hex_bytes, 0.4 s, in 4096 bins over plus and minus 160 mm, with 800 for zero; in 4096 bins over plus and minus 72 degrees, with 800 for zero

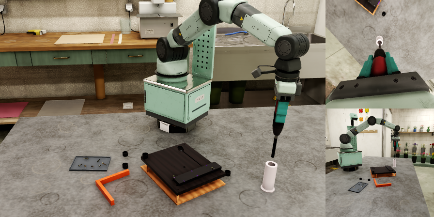R 373 425 906, 0 100 1, 22 -1 97, 34. Camera 712, 0 40 92, 100 0 0

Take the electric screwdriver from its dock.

80F7FE7B9800800807BF6
